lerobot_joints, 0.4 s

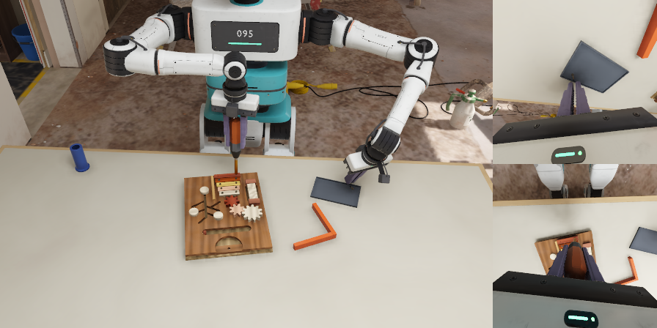R joints 96 17 -94 113 -86 86 -75, 343 -16 167, 0 0 -100, 17 98 0, 33. L joints 87 65 -113 94 -73 81 47, 340 353 33, -39 -17 -91, 40 -92 0, 6. Torso joints 349. Base. Camera 1364 76 975, -75 -4 -66, -6 100 0
{"right_j1.pos": 96.0, "right_j2.pos": 17.3, "right_j3.pos": -93.6, "right_j4.pos": 112.9, "right_j5.pos": -85.5, "right_j6.pos": 86.2, "right_j7.pos": -74.7, "right_grip.pos": 26, "left_j1.pos": 86.9, "left_j2.pos": 65.2, "left_j3.pos": -112.9, "left_j4.pos": 94.2, "left_j5.pos": -73.3, "left_j6.pos": 80.8, "left_j7.pos": 47.3, "left_grip.pos": 5, "t1.pos": 349.2, "forward.pos": 0.0, "left.pos": 0.0, "turn_left.pos": 0.0}

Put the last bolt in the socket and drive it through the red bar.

{"right_j1.pos": 95.9, "right_j2.pos": 17.1, "right_j3.pos": -93.8, "right_j4.pos": 112.9, "right_j5.pos": -85.6, "right_j6.pos": 86.2, "right_j7.pos": -74.5, "right_grip.pos": 18, "left_j1.pos": 86.9, "left_j2.pos": 65.2, "left_j3.pos": -112.9, "left_j4.pos": 94.2, "left_j5.pos": -73.3, "left_j6.pos": 80.8, "left_j7.pos": 47.3, "left_grip.pos": 6, "t1.pos": 349.1, "forward.pos": 0.0, "left.pos": 0.0, "turn_left.pos": 0.0}
